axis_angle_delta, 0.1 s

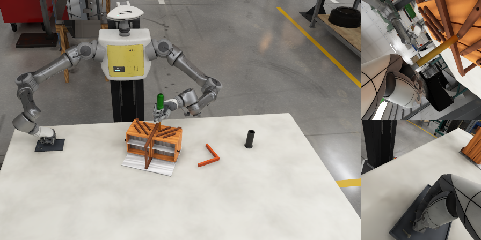R 493 -457 6, -19 -12 -98, -19 98 -8, 0, tips 19 45 122, 20 57 123, 7 47 75, -11 45 66. L 697 133 272, 89 -44 -11, 45 89 9, 0, tips 23 -65 115, 22 -42 71, 6 -40 72, -10 -39 64. Base. Camera 2077 -5 1333, -78 15 -60, 15 99 5

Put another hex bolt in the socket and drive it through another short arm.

right position: 0.0 0.0 -0.2; rotation: 0.07 0.99 0.11 0.1; thumb: -0.1 0.2 -0.1; index: 0.0 -0.1 0.0; middle: 0.0 0.0 0.0; ring: 0.0 0.0 0.0
left position: 0.0 0.0 -0.3; rotation: 0.27 -0.90 -0.34 0.4; thumb: 0.2 -0.6 -0.5; index: 0.1 -0.7 -1.1; middle: 0.0 -1.0 -0.8; ring: -0.1 -0.8 -0.7
base: 0.0 0.0 0.0
